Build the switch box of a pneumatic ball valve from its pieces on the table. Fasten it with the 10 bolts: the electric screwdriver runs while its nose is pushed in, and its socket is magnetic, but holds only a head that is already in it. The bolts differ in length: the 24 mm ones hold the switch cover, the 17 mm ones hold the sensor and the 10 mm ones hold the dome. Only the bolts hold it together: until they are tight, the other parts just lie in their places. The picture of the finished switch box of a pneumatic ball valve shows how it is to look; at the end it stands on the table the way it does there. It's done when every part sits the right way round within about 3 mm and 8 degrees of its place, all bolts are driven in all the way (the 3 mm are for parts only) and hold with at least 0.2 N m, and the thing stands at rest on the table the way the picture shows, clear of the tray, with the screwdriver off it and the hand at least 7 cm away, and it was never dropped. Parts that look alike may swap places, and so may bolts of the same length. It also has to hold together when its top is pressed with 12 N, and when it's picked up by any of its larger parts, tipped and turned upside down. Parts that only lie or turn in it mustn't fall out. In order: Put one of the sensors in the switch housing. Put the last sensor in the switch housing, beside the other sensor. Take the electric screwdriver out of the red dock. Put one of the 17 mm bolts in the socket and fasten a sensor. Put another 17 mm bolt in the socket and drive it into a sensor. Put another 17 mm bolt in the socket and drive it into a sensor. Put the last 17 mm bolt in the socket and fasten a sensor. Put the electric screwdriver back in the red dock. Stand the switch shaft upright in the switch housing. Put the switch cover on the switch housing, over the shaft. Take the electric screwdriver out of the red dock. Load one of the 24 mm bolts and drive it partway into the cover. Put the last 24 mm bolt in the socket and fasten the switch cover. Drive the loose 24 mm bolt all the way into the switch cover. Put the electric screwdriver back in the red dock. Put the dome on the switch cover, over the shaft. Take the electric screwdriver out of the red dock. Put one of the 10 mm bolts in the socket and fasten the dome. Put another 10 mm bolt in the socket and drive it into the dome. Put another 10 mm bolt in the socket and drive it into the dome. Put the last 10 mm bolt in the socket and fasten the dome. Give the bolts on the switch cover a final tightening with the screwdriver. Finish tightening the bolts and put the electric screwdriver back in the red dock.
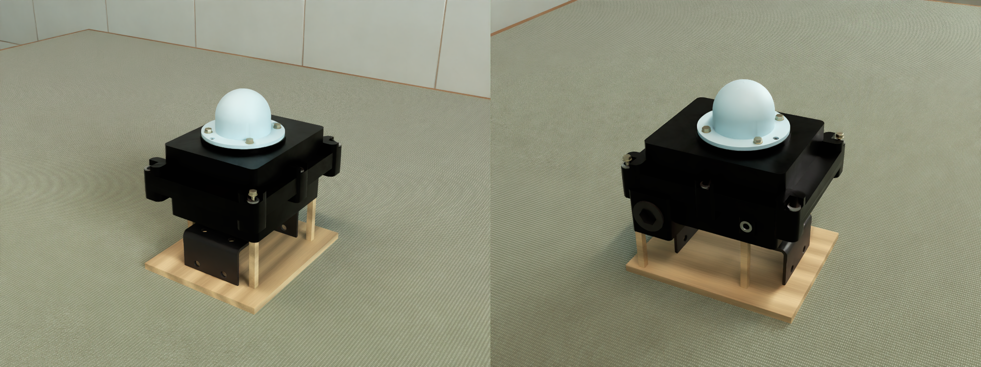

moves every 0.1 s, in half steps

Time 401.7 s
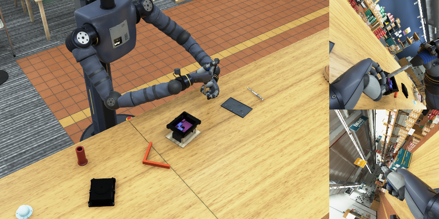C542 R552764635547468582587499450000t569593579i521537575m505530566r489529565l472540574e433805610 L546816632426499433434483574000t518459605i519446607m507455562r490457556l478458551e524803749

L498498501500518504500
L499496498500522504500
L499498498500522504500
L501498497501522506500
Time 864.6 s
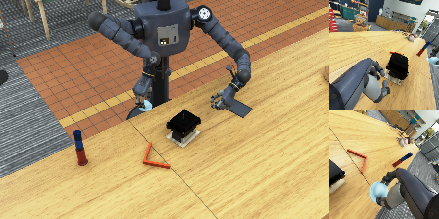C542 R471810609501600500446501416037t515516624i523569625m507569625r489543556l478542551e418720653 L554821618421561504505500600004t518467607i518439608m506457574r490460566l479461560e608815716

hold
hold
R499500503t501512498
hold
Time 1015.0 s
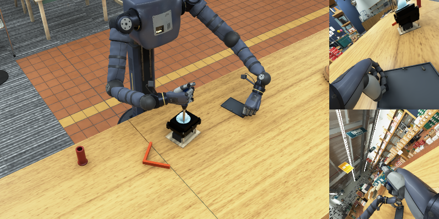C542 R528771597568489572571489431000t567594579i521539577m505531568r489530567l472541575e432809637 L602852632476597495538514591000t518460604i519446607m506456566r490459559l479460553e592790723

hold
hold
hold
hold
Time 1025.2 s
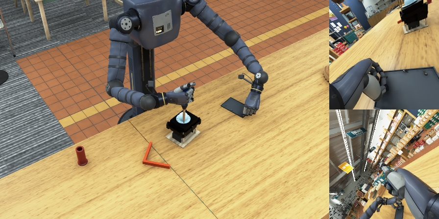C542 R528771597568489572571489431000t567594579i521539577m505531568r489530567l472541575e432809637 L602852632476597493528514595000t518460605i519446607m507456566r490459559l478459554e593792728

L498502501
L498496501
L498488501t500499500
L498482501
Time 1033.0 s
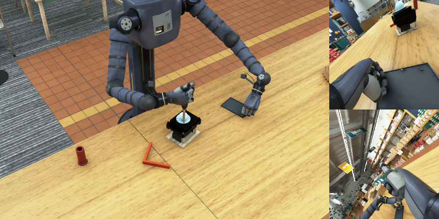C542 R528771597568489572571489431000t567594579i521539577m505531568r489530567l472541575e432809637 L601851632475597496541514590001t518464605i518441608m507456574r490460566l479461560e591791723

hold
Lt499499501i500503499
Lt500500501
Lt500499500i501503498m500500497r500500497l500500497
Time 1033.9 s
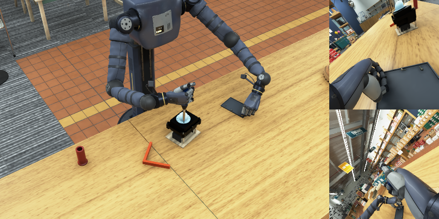C542 R528771597568489572571489431000t567594579i521539577m505531568r489530567l472541575e432809637 L601852632476597496541514590000t518462604i519445606m507456569r490460561l479460555e591791722

Lm500500498r500499498l500499498
Lt500499501m500500498
Li500501500r500499499
Lr500499499
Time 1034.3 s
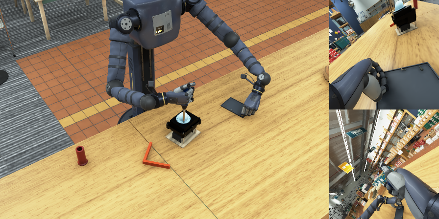C542 R528771597568489572571489431000t567594579i521539577m505531568r489530567l472541575e432809637 L601852632476597496541514590000t518460604i519446607m507456566r490459559l479459554e591791722

hold
Lt500499501i500501500
hold
Lt500499500
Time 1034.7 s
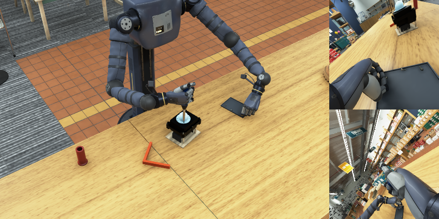C542 R528771597568489572571489431000t567594579i521539577m505531568r489530567l472541575e432809637 L601852632476597496541514590000t518460605i519446607m507456566r490458559l479459554e591791722

Li501502499
hold
L498502501
L498496501i500502499
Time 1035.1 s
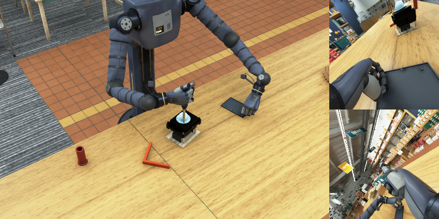C542 R528771597568489572571489431000t567594579i521539577m505531568r489530567l472541575e432809637 L601852632476597496541514590000t518460605i520446607m507456566r490458559l479459554e591791723

L498490501
L501484502
L502480504
L501478502
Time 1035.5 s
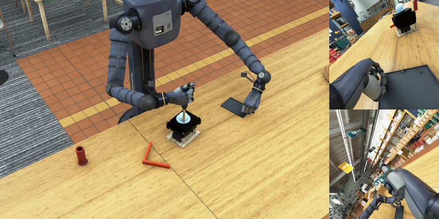C542 R528771597568489572571489431000t567594579i521539577m505531568r489530567l472541575e432809637 L601848632476597496541514590000t518460605i519446607m507456566r490458559l479459554e593790724

L498480501
L498488501
hold
hold
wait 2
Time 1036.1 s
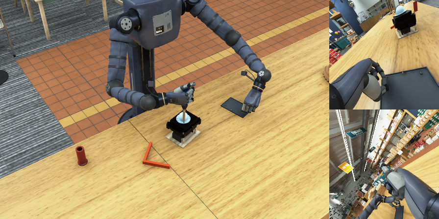C542 R528771597568489572571489431000t567594579i521539577m505531568r489530567l472541575e432809637 L601846632476597496541514590000t518460605i519446607m507456566r490458559l479459554e593790725

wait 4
Lt500498500
hold
hold
Li500502499
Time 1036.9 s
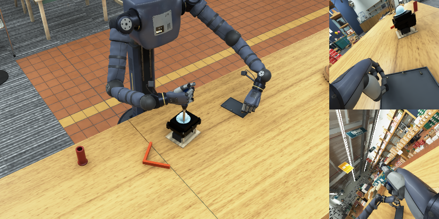C542 R528771597568489572571489431000t567594579i521539577m505531568r489530567l472541575e432809637 L601846632476597496541514590000t518460606i519446607m507456566r490458559l479459554e593790725

hold
hold
hold
hold
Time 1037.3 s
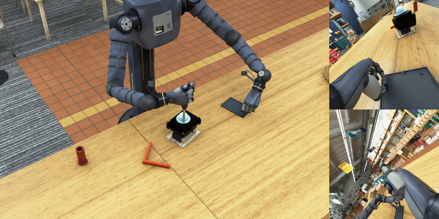C542 R528771597568489572571489431000t567594579i521539577m505531568r489530567l472541575e432809637 L601846632476597496541514590000t518459605i519447607m507456566r490458559l479459554e593790725

hold
hold
hold
hold
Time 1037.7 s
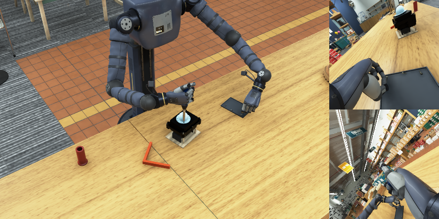C542 R528771597568489572571489431000t567594579i521539577m505531568r489530567l472541575e432809637 L601846632476597496541514590000t518459605i519447607m507456566r490458559l479459554e593790725

hold
hold
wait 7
L497496512500502496500
L500500500500500500500
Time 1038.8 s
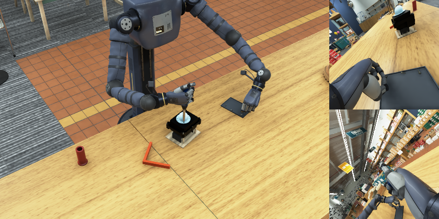C542 R528771597568489572571489431000t567594579i521539577m505531568r489530567l472541575e432809637 L601846634477597496542513590000t518459605i519447607m507456566r490458559l479459554e594790727

L502502495
hold
hold
hold
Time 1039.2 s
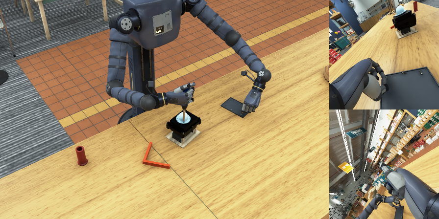C542 R528771597568489572571489431000t567594579i521539577m505531568r489530567l472541575e432809637 L601846632475597496541514590000t518459605i519447607m507456566r490458559l479459554e593790725

hold
hold
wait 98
L500492500
L501474502t500501500i500499500m500500502r500500502l500500502
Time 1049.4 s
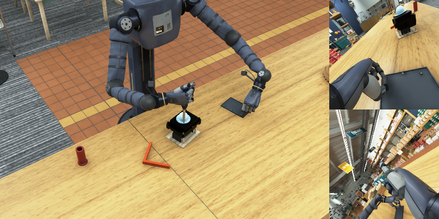C542 R528771597568489572571489431000t567594579i521539577m505531568r489530567l472541575e432809637 L601846632475597496541514590000t518459605i519447607m507456566r490458559l479459554e594790725

L501464502500496500500t499504501i499496501m500500504r500502504
L498472501500490500500t499506501i499494501r500501507l501502504
L496488500500482500500t500505501r500501505l501502503
L497502499500472500500m499500502r500500502l500501503
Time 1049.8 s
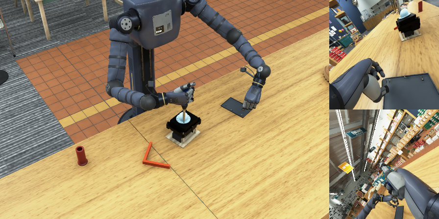C542 R528771597568489572571489431000t567594579i521539577m505531568r489530567l472541575e432809637 L601840632476597494534514593000t517464606i518442608m507456570r490460565l479461558e596789730

L497510499500466500500m499500502r500500501l500500502
L497510499500464500500m500500502
L497508499500462500500m500500502
L496508500500462500500m500500502
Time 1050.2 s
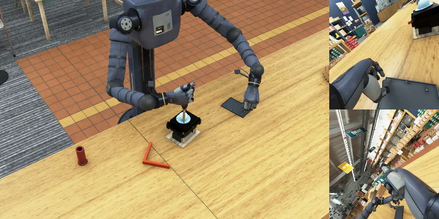C542 R528771597568489572571489431000t567594579i521539577m505531568r489530567l472541575e432809637 L600842632479597489508513599002t518466607i518441608m506457572r490460566l479461559e597792737

L496510502500464500500m500500502e507502528
L498510501500464500500
L498510501500464500500
L496510500500466500500
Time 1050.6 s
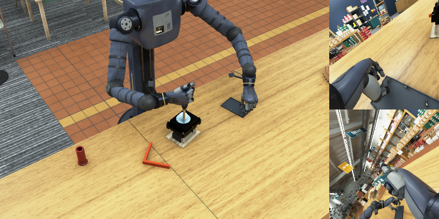C542 R528771597568489572571489431000t567594579i521539577m505531568r489530567l472541575e432809637 L600845631483597483481513597002t518466607i518440608m506457574r490460566l479461559e597793742

L497512499500472500500
L497522499498484501500
L499524498500494500500
L500514500500498500500
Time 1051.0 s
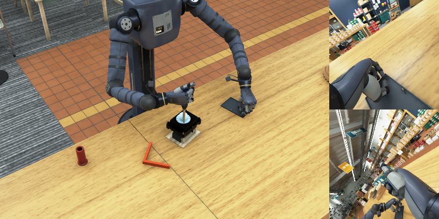C542 R528771597568489572571489431000t567594579i521539577m505531568r489530567l472541575e432809637 L600849631485597481468513594002t518466607i518440608m506457574r490460566l479461559e595797743

L500502500
hold
hold
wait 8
L500502500
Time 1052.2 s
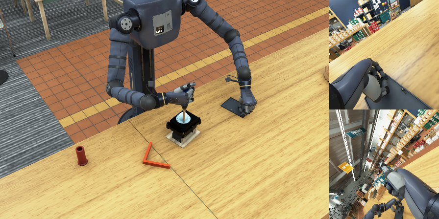C542 R528771597568489572571489431000t567594579i521539577m505531568r489530567l472541575e432809637 L600849631485597481468514594002t518466607i518440608m506457574r490460566l479461559e595797743

L500508500499498498500
L501510502
L501510502
L501508502
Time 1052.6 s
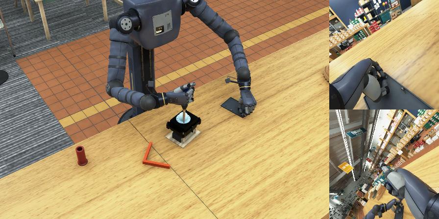C542 R528771597568489572571489431000t567594579i521539577m505531568r489530567l472541575e432809637 L600851631486597480467514593002t518466607i518440608m506457574r490460566l479461559e594798743

hold
hold
Lt499498500i500503500
L500502500t500499499i501502499r500500499
Lt500496499i501504498m500500497r500500497l500500498
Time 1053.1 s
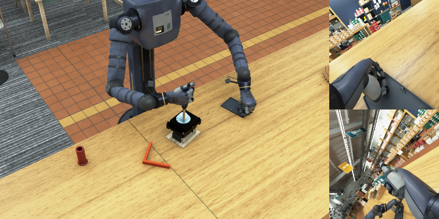C542 R528771597568489572571489431000t567594579i521539577m505531568r489530567l472541575e432809637 L600851631486597480467514593000t518464606i518442608m506457574r490460566l479461559e594798743

Lt501495498i501506497l501500497
Lm500500497r500500497
Lt500497499m500500497r500500497l501499497
Lt499503502i499496502m500500502r500500502l500500502
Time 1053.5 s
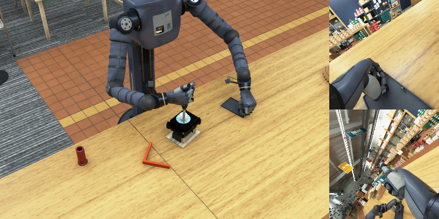C542 R528771597568489572571489431000t567594579i521539577m505531568r489530567l472541575e432809637 L600852631486597480467514593000t518460604i519447605m507457570r490460562l479461556e594798743

L496500506503500501500m500500502r500500502
L496500511505502502500l500500503
L495500513508502503500m500500502r500500502l500500502
L497498512508502503500t500502501m500500502
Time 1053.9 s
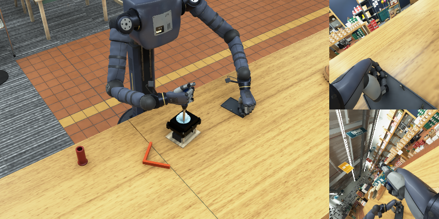C542 R528771597568489572571489431000t567594579i521539577m505531568r489530567l472541575e432809637 L599852633484597484467510594000t518462605i519443607m507457572r491460565l479461559e595797743

L497498512505502502500
L497498512505502502500t500502501
L497500512505500502500t500500501
L497500512505500502500t500502500i500498500
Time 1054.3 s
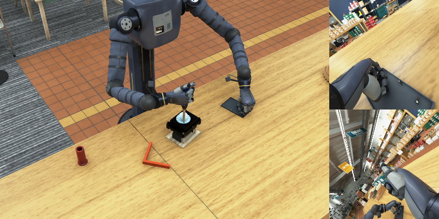C542 R528771597568489572571489431000t567594579i521539577m505531568r489530567l472541575e432809637 L598851636483598488468506595000t518463606i518443608m507457574r491460566l479461560e595796744

L497498508t500502500
L498496501t500503500
L500492500t500501500
L500486500
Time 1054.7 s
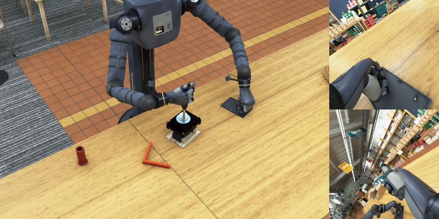C542 R528771597568489572571489431000t567594579i521539577m505531568r489530567l472541575e432809637 L598851636482598490468504595002t517465606i518441608m507457574r491460566l479461560e596796744

L500484500
L502486499
hold
hold
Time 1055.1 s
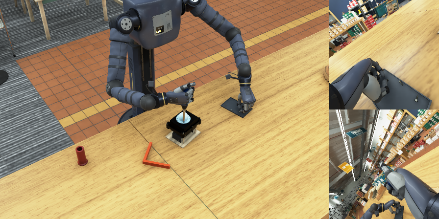C542 R528771597568489572571489431000t567594579i521539577m505531568r489530567l472541575e432809637 L598848636482598489468504595002t518465606i518441608m507457574r491460566l479461560e597795744

hold
hold
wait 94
L499494503500502500500t500501500i500499500
L499488503500504500500
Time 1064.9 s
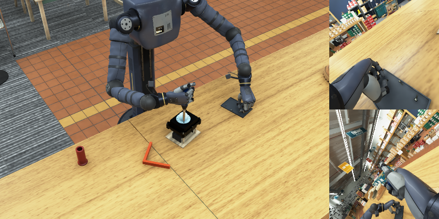C542 R528771597568489572571489431000t567594579i521539577m505531568r489530567l472541575e432809637 L598848637482598490469504595002t517466606i518440608m507457574r491460566l479461560e597795745

L500486500500510500500
L501492497501520502500
L503496496501526502500
L504496498500526500500
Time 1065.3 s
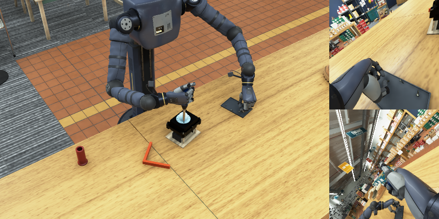C542 R528771597568489572571489431000t567594579i521539577m505531568r489530567l472541575e432809637 L598846636480598493484504599003t517466606i518440608m507457574r491460566l479461560e598793743

L500504500500520500500
L498516501
L497518504
L499510503
